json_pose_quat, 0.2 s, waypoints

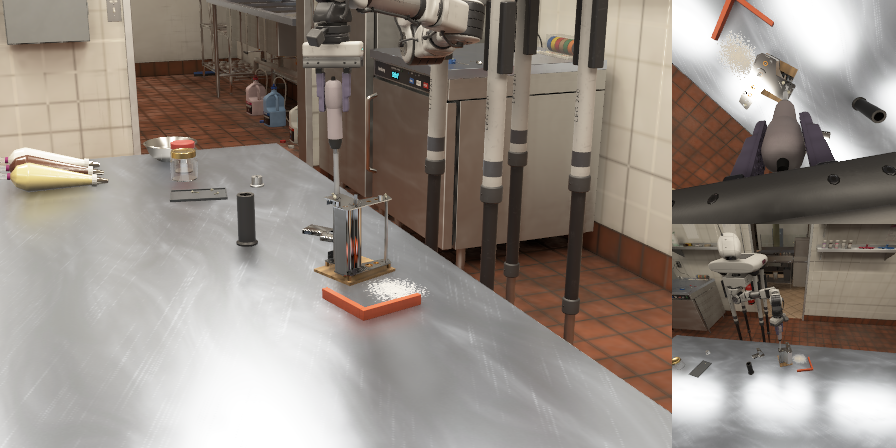R 659 460 336, 1 7 -100, 87 -50 -2, 35. Base. Camera 1283 2102 648, -34 -89 -30, -93 36 -1
{"arm": {"position": [0.659, 0.460, 0.336], "rotation": [0.026, -0.866, -0.499, -0.023], "gripper": 0.035}, "base": [0.000, 0.000, 0.000]}

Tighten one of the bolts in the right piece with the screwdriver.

{"arm": {"position": [0.660, 0.459, 0.332], "rotation": [0.016, -0.866, -0.499, -0.023], "gripper": 0.000}}
